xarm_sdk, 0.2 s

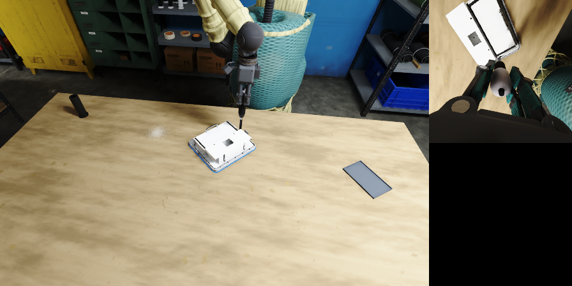R 515 102 208, 1 -1 -100, -93 -37 0, 32. Base. Camera 1216 382 750, -59 -34 -73, -50 87 -1
arm.set_servo_cartesian([514.7, 102.1, 208.4, -179.8, -0.5, -68.0])
arm.set_gripper_position(246)
base.move(0.0, 0.0, 0.0)

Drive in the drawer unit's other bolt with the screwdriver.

arm.set_servo_cartesian([514.6, 102.2, 209.4, -179.7, -0.5, -68.0])
arm.set_gripper_position(173)
